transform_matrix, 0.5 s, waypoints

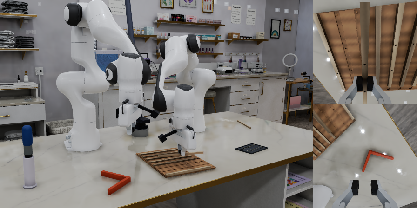R 538 -355 201, -1 2 -100, 71 -70 -2, 22. L 531 -104 69, 0 -3 -100, -98 21 -1, 8. Camera 1574 -923 509, -82 54 -17, 55 84 1
right matrix: 0.704 0.710 -0.009 0.538 0.710 -0.704 0.016 -0.355 0.005 -0.018 -1.000 0.201; gripper: 0.022
left matrix: -0.211 -0.977 0.004 0.531 -0.977 0.211 -0.030 -0.104 0.028 -0.010 -1.000 0.069; gripper: 0.008

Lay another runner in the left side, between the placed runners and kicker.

right matrix: 0.710 0.704 -0.011 0.539 0.704 -0.710 0.004 -0.360 -0.005 -0.010 -1.000 0.200; gripper: 0.023
left matrix: -0.128 -0.992 0.004 0.532 -0.992 0.128 0.008 -0.116 -0.009 -0.002 -1.000 0.038; gripper: 0.000
